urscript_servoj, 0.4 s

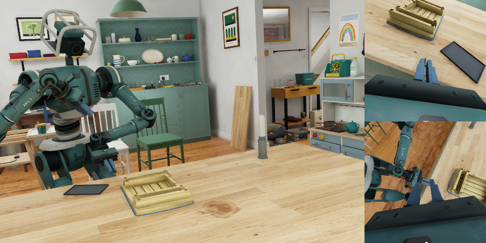R joints 40 52 -16 120 107 -93 139, 376 -172 299, 0 70 -71, 99 8 8, 24. L joints 51 8 -108 103 -14 -82 -83, 390 -92 33, 82 -28 -50, -33 -94 0, 6. Torso joints 386. Base. Camera 1494 -947 447, -62 77 -16, 78 62 -8
servoj([0.6986, 0.9079, -0.2870, 2.0896, 1.8637, -1.6279, 2.4202]) # right
rq_move(200) # right
servoj([0.8890, 0.1394, -1.8852, 1.8056, -0.2498, -1.4357, -1.4498]) # left
rq_move(241) # left
set_torso([0.386])
set_base([0.000, 0.000, 0.0000])

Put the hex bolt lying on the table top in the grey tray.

servoj([0.8975, 0.1400, -1.8767, 1.8243, -0.2382, -1.4491, -1.4608]) # left
rq_move(255) # left
